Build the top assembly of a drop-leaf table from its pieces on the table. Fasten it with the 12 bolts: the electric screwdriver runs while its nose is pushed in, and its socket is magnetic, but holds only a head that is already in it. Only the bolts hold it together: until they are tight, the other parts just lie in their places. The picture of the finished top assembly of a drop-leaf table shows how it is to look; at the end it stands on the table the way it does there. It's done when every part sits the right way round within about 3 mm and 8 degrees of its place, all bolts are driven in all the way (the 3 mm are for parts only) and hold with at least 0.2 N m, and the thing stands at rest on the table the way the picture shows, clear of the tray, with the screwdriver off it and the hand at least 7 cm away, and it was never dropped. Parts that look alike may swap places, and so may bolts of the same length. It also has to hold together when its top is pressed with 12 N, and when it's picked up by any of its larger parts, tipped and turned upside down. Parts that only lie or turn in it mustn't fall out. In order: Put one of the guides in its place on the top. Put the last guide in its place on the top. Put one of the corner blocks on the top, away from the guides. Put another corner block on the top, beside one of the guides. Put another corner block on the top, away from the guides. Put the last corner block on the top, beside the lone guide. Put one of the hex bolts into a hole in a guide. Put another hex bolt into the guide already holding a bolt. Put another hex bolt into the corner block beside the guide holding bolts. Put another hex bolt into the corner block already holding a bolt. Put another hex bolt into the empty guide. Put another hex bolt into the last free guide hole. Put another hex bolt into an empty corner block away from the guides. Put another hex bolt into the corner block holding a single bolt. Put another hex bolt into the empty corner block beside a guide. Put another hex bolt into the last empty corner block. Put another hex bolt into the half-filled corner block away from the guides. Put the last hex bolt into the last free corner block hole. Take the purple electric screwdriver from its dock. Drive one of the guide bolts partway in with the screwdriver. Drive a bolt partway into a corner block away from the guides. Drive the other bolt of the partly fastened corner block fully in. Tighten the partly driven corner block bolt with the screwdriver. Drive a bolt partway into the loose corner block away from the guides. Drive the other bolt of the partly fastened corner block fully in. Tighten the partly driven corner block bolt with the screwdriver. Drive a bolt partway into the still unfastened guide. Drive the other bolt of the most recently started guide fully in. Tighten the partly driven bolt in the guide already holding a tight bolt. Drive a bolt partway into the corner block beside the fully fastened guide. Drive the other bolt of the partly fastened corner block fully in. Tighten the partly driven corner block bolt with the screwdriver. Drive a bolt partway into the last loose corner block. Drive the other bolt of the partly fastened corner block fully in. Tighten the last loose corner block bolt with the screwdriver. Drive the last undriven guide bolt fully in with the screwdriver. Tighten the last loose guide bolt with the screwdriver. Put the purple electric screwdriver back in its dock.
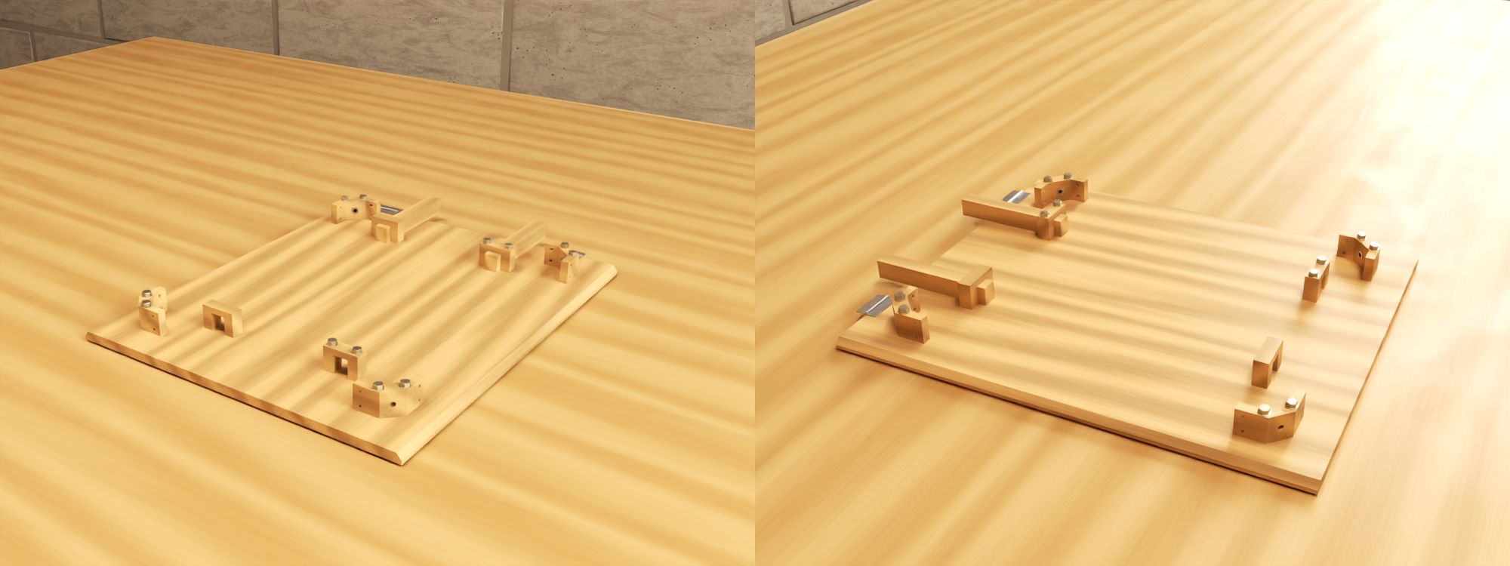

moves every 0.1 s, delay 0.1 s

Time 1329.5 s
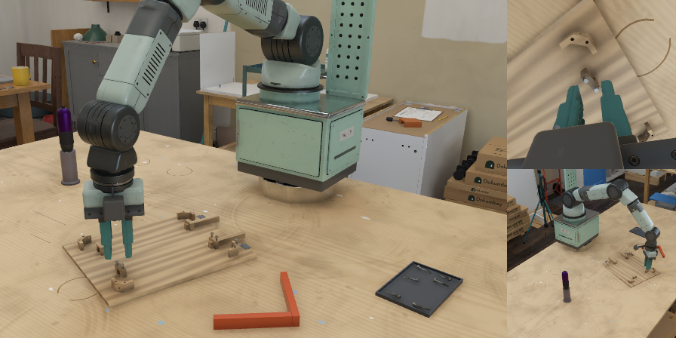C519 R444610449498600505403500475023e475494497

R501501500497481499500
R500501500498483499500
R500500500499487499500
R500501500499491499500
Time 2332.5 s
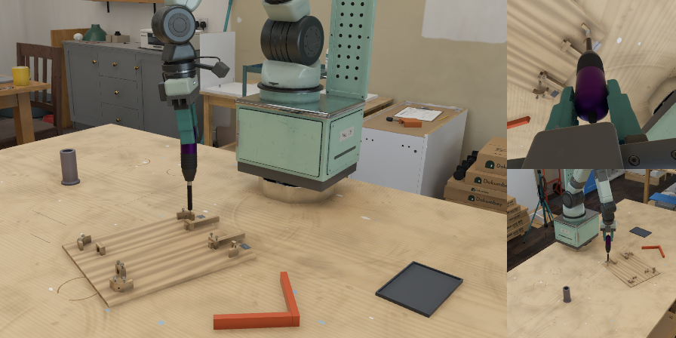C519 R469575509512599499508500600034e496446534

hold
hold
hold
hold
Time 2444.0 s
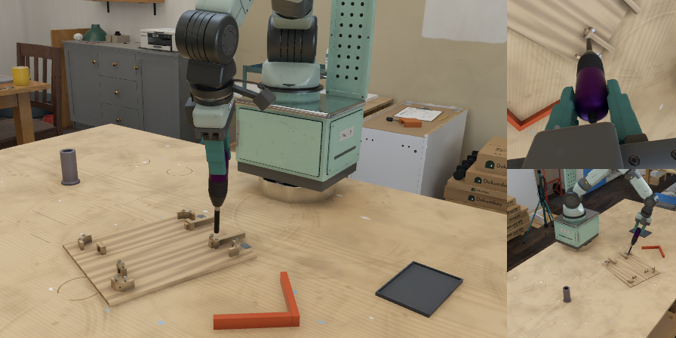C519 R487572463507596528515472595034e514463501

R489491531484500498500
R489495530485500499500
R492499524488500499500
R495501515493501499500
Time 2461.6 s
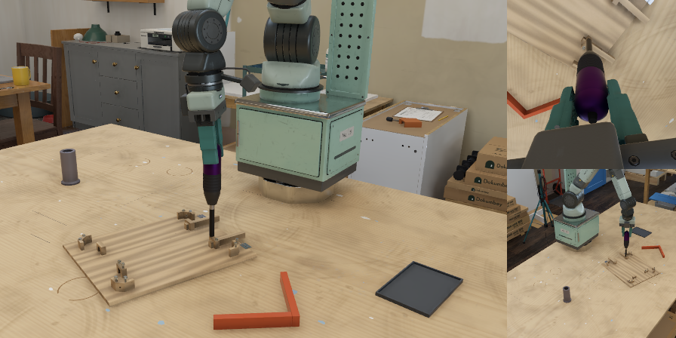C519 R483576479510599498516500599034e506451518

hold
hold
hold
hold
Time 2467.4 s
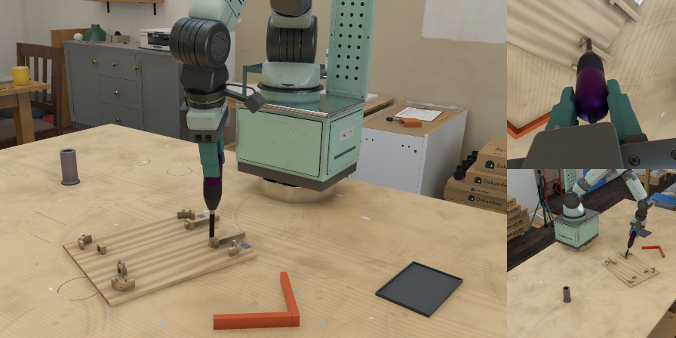C519 R485577468507596527516472595034e512462502

R502505485510500501500
R501505487509500501500
R500504489507500501500
R501502492504500501500
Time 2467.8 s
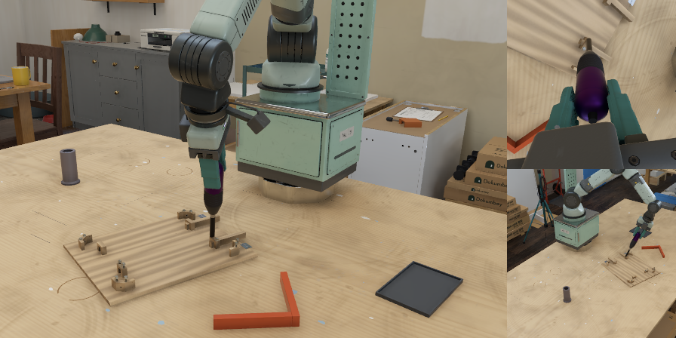C519 R485579462506591541517458589034e514472493

R500498496502500500500
R500493500499500500500
R499486508494500499500
R498481515489500499500
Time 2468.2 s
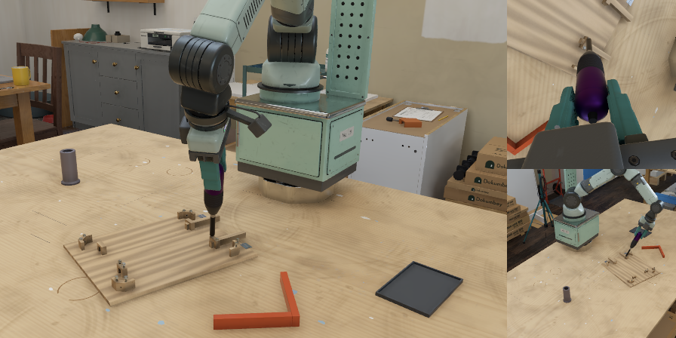C519 R485578461506591542517458589034e514475491

R499479516488500499500
R503480514489501499500
R510482513487501499500
R516485513484501498500
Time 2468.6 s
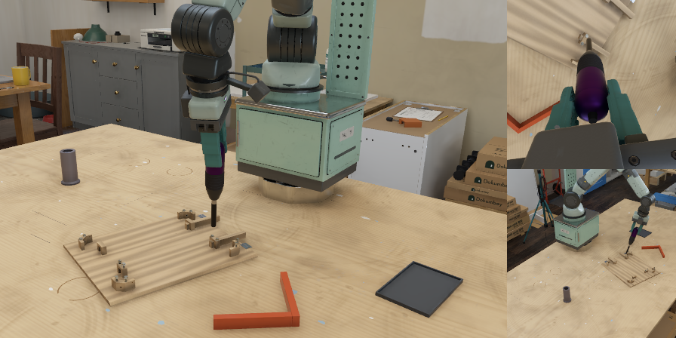C519 R486570468507596526517473595034e514461503

R519490512482501498500
R518496511485501498500
R512501509490500499500
R506503507493500499500
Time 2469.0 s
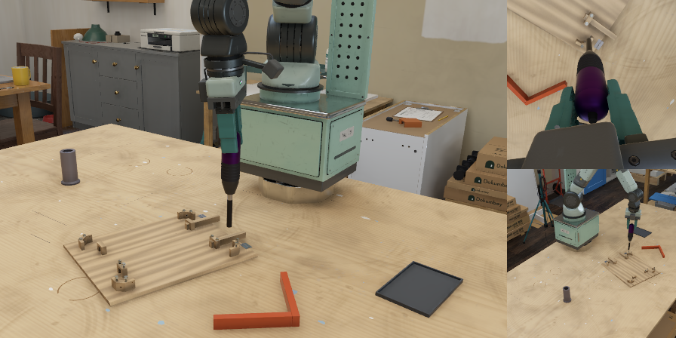C519 R493567472510599502518496598034e515449517

hold
R501500501
hold
hold
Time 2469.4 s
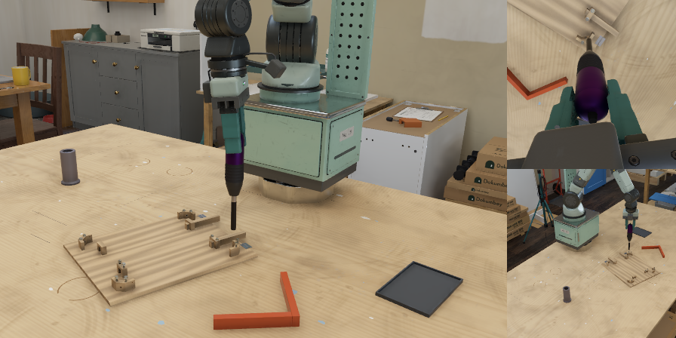C519 R494568473510599498518500598034e515448520

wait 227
R501500500
R504501499
R506503499
R505507499
R503508500
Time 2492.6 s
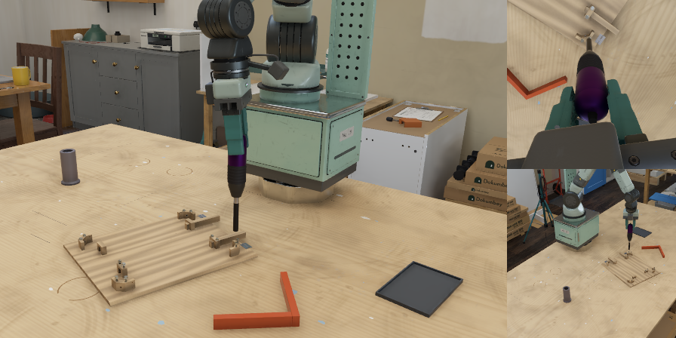C519 R496569473510599498518500598034e515448520

R502507500
R500503500
R500502501
hold
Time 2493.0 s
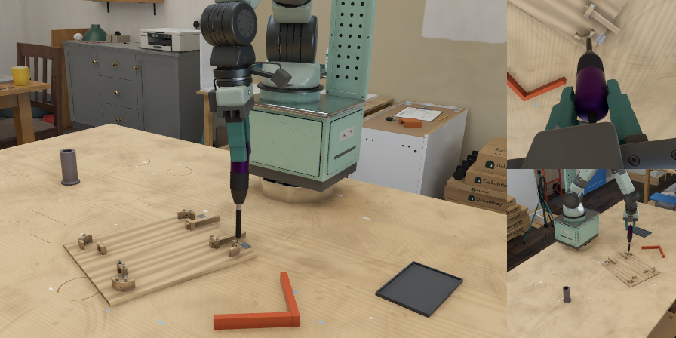C519 R496572473510599498518500598034e515449518

hold
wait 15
R499499500
hold
hold
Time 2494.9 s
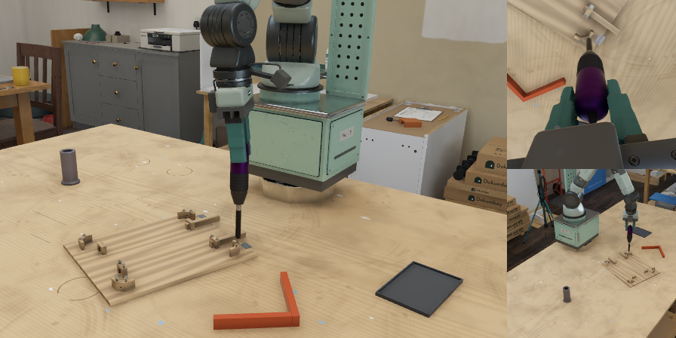C519 R496572473510599498518500598034e514449518

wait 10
R500500500
R500502500
R500504500
R500504500
R500505500
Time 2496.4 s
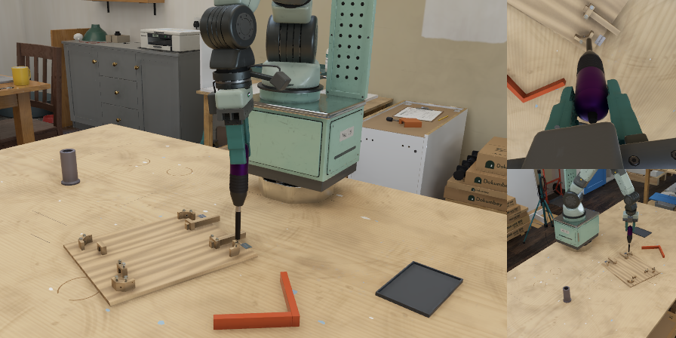C519 R496573473510599498518500598034e514450517

hold
R500502500
R500502501
R500503501
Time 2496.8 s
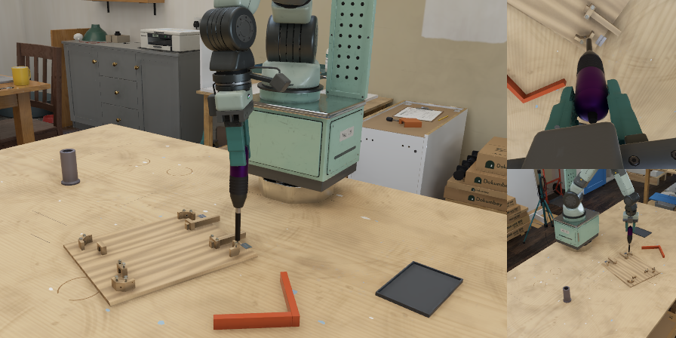C519 R496574473510599498518500598034e514450517

hold
hold
R500503501
R500504501
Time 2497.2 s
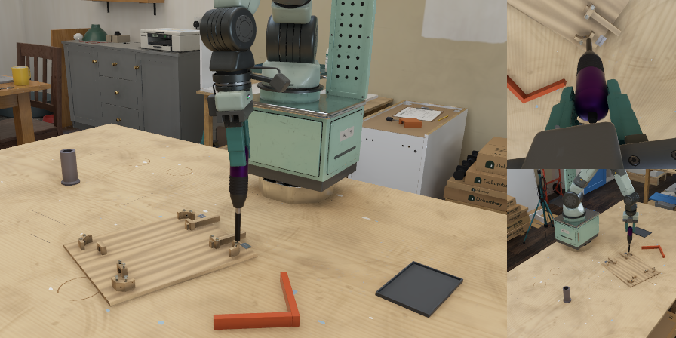C519 R496574473510599498518500598034e514450517

hold
hold
hold
hold
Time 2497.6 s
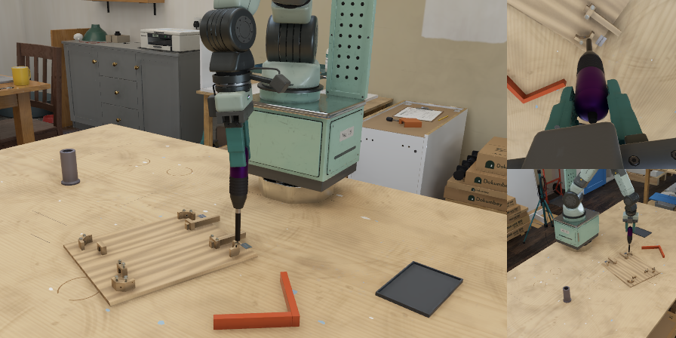C519 R496574473510599498518500598034e514450517

hold
R500504501
hold
hold
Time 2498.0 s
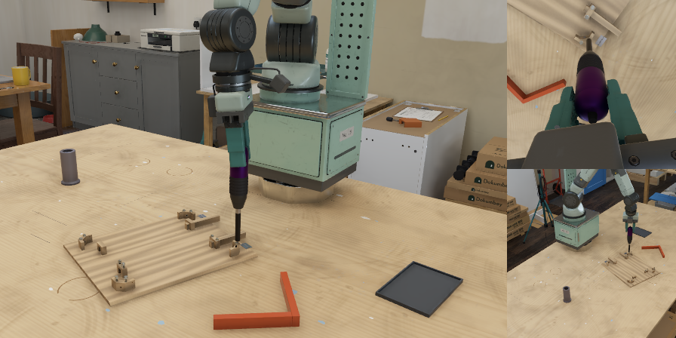C519 R496575473510599498518500598034e514450516

hold
hold
hold
hold
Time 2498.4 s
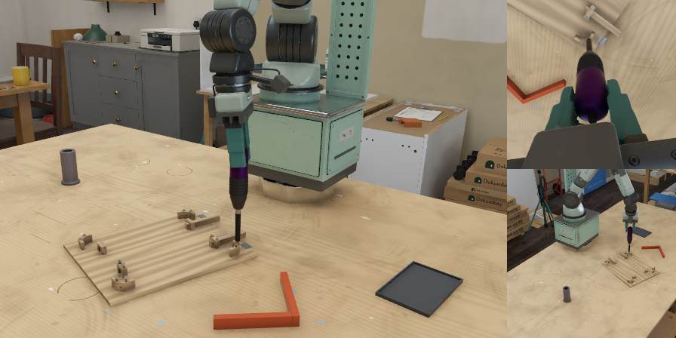C519 R496575473510599498518500598034e514450516

hold
hold
hold
hold
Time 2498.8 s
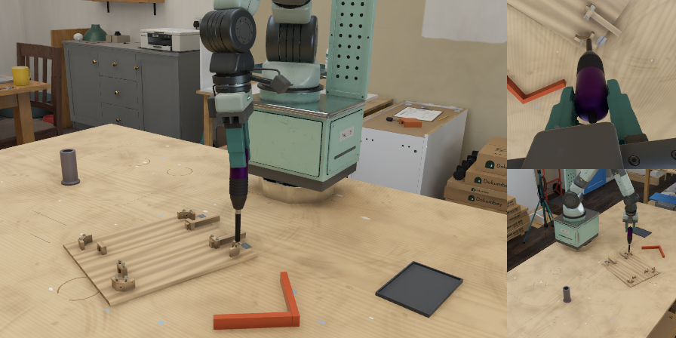C519 R496575473510599498518500598034e514450516

hold
hold
hold
hold
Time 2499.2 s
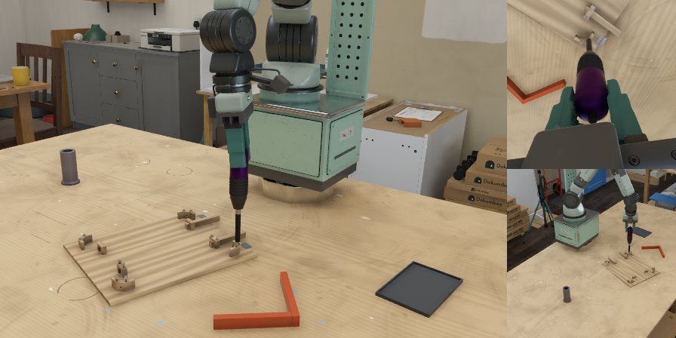C519 R496575473510599498518500598034e514450516

hold
hold
hold
hold
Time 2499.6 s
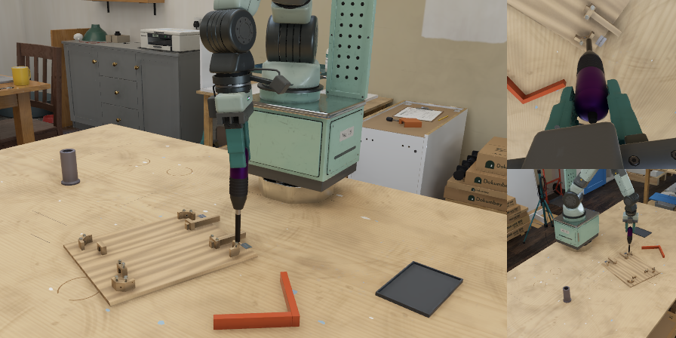C519 R496575473510599498518500598034e514450516

hold
hold
hold
hold
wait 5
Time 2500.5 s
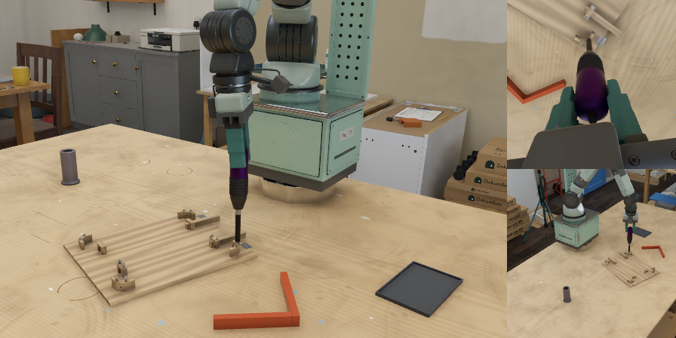C519 R496575473510599498518500598034e514450516

hold
hold
hold
hold
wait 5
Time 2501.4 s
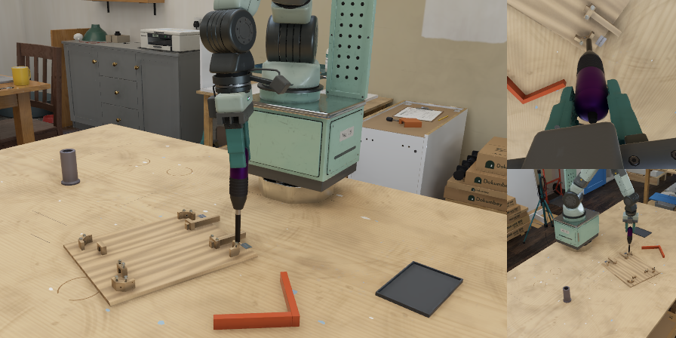C519 R496575473510599498518500598034e514450516

R500501499
R501500497503500501500
R502500494505500502500
R504501491508500503500
R505501488510500504500
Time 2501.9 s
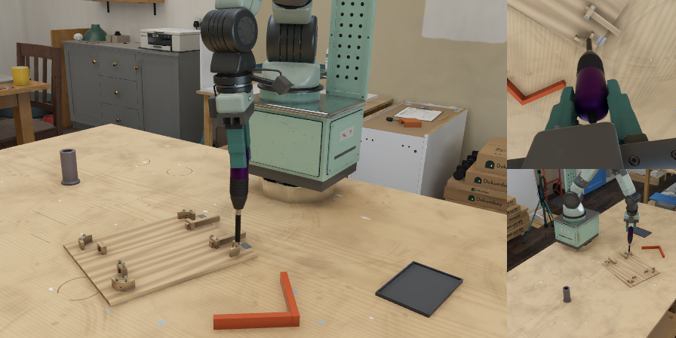C519 R497575472509600501518497598034e515451515

R505502485511500504500
R505503484511500504500
R506503484511500504500
R507504484511500505500
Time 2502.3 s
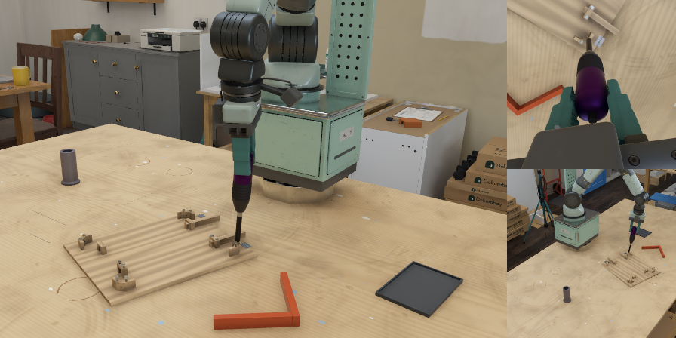C519 R498575466504599516518483597034e521457506

R506504484511500504500
R505504485510499504500
R505505486509500504500
R505504488508500503500
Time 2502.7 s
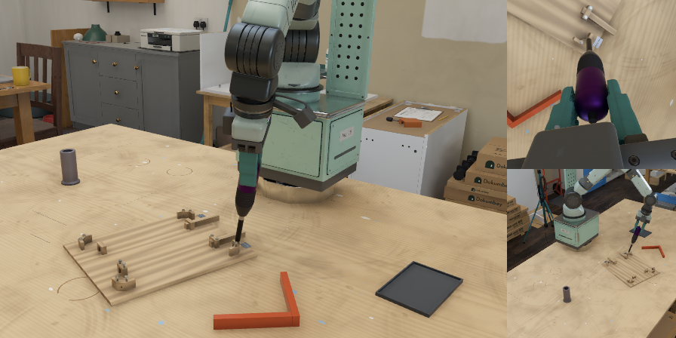C519 R501577460498595532519469593034e526467496

R503503491506500502500
R502500494503500501500
R501496497502500501500
R499491503499500500500
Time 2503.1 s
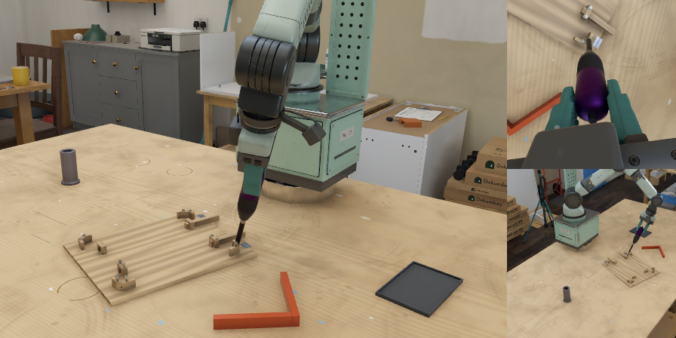C519 R502578456495591540521461590034e528473491

R496485510493500498500
R494482515489500496500
R494484514489501496500
R494487513490501496500
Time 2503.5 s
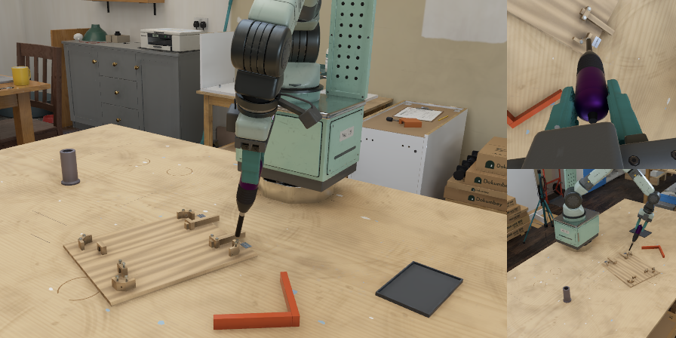C519 R501574459498594533520468593034e527466497

R492487514488501496500
R489488515486501495500
R487491515486501495500
R487495514487501495500
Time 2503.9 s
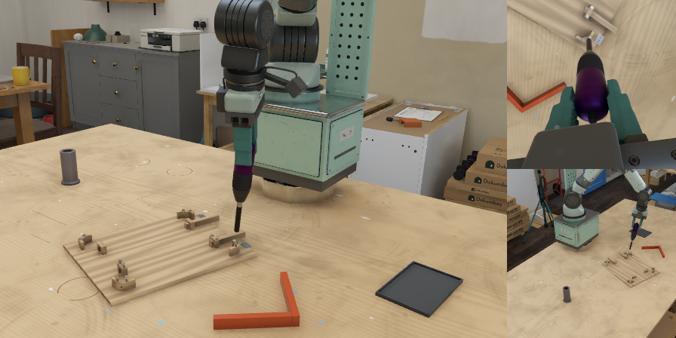C519 R498569465504599516520484597034e522455509

R491499511489501496500
R494500508492501497500
hold
hold
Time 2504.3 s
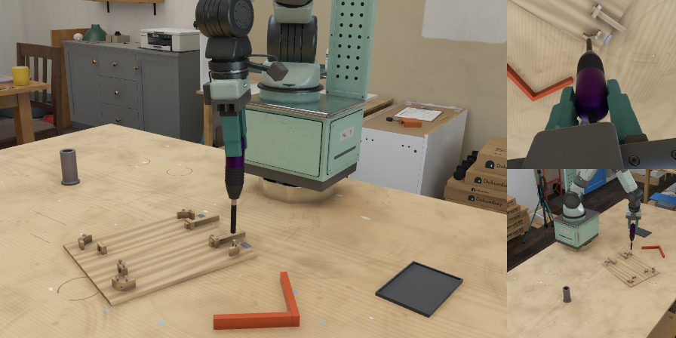C519 R494568470510600499520499598034e516449518

hold
hold
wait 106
R501500500
R504501500
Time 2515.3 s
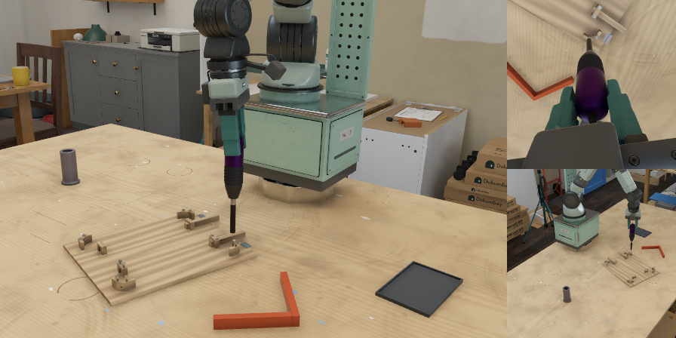C519 R494568470510599499521499598034e516449518

R505503500
R504506500
R502508500
R501507500
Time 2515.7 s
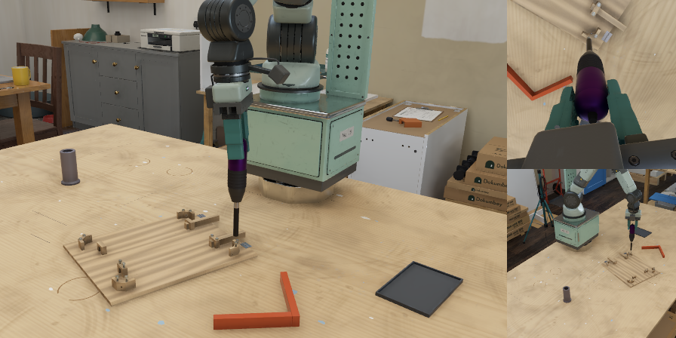C519 R496570470510599499521499598034e516450517

R500504500
hold
R500500500
hold
hold
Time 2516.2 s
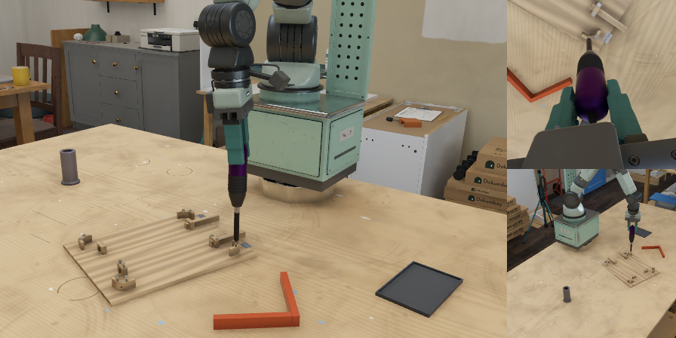C519 R496572470510599499521499598034e515451516

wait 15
R499499499
hold
hold
hold
hold
hold
hold
hold
hold
hold
hold
hold
R500501500
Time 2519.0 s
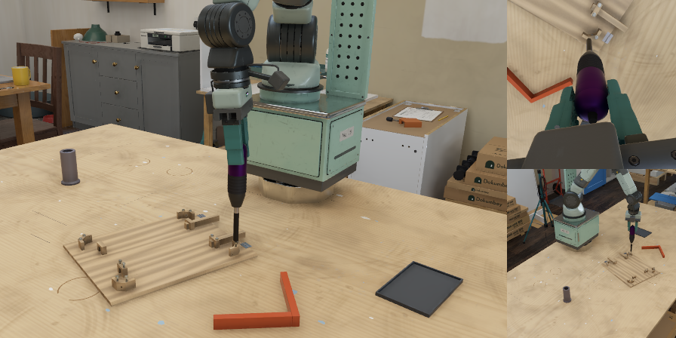C519 R495572469510599499521499598034e515451515

R500503500
R500504501
R500504500
hold
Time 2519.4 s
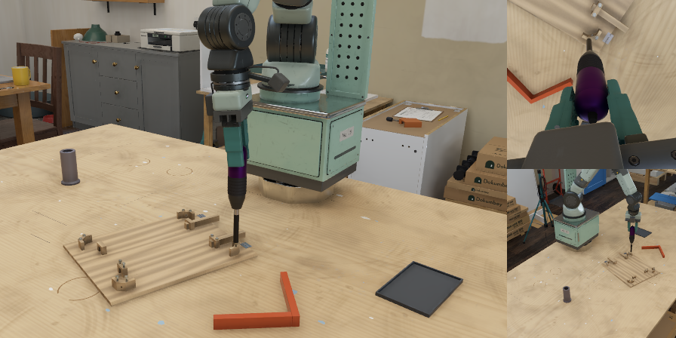C519 R495573469510599498521500598034e515451515

R500503500
R500503501
R500503501
hold
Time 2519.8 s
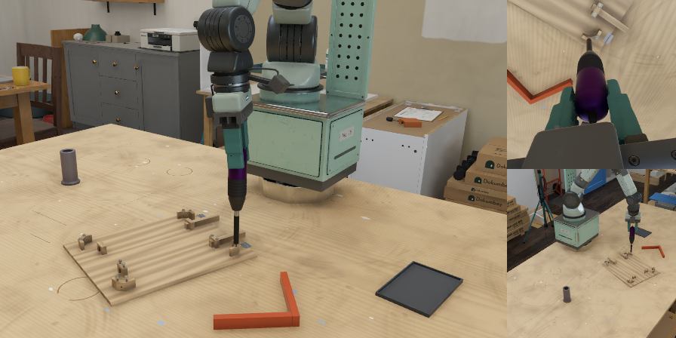C519 R495574469510599498521500598034e515452514

R500503500
hold
hold
hold
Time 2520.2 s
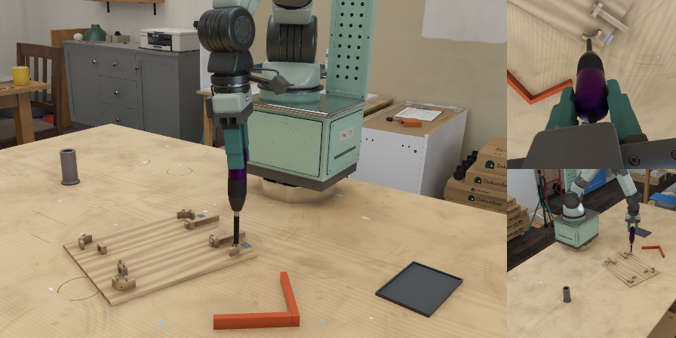C519 R495574469510599499521499598034e515452514

R500503501
hold
hold
R500503500
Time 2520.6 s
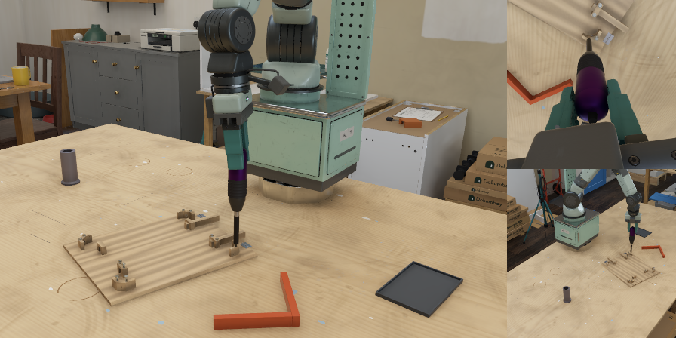C519 R496574469510599498521500598034e515452514

hold
hold
R500503501
hold
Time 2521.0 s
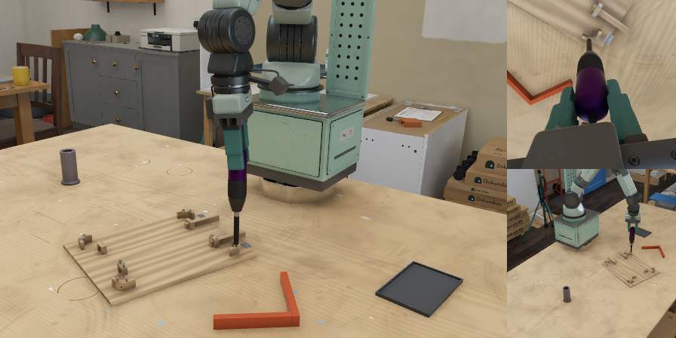C519 R496574469510599499521499598034e515452514

hold
R500503500
hold
hold
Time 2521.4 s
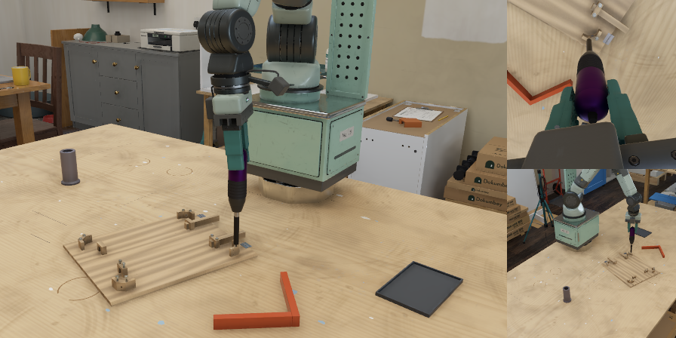C519 R496575469510599499521499598034e515452514

R500503501
hold
hold
hold
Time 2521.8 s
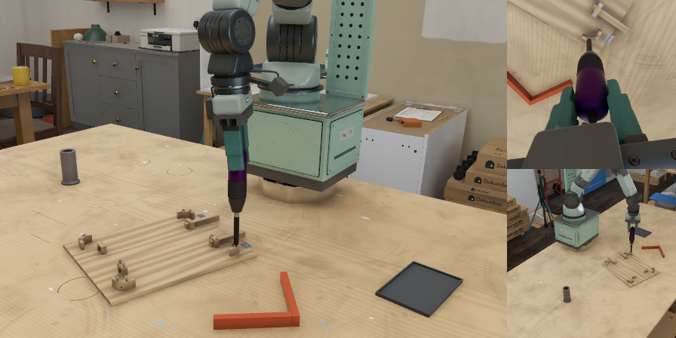C519 R496575469510599498521499598034e515452514

hold
hold
R500503500
hold
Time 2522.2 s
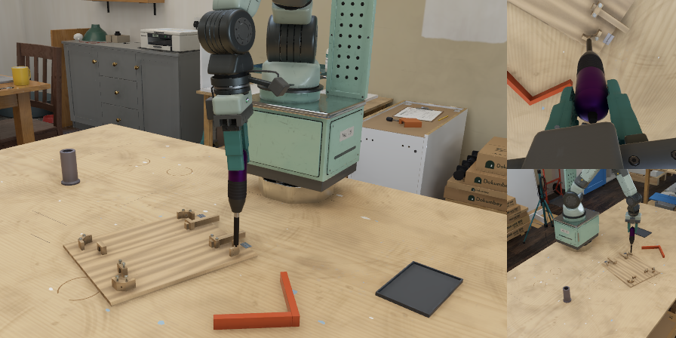C519 R496575469510599498521499598034e515452514

R500504501
R500503501
hold
R500503500
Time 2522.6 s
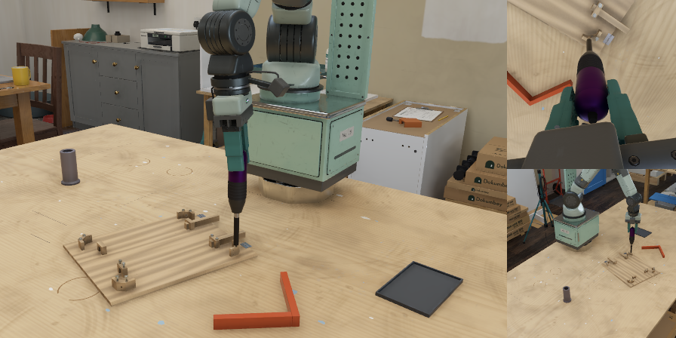C519 R496575469510599498521499598034e514452514

hold
hold
R500503501
hold
